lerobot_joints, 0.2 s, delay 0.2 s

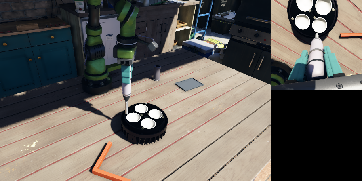R joints -3 6 -12 100 -25 89 100, 362 -47 247, 0 1 -100, 71 -71 -1, 32. Camera 861 -393 590, -66 51 -55, 59 80 4
{"j1.pos": -3.3, "j2.pos": 6.0, "j3.pos": -11.7, "j4.pos": 99.8, "j5.pos": -24.6, "j6.pos": 88.6, "j7.pos": 100.3, "grip.pos": 34}

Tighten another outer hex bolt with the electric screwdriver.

{"j1.pos": -3.4, "j2.pos": 6.1, "j3.pos": -11.6, "j4.pos": 100.6, "j5.pos": -24.2, "j6.pos": 87.3, "j7.pos": 101.0, "grip.pos": 0}
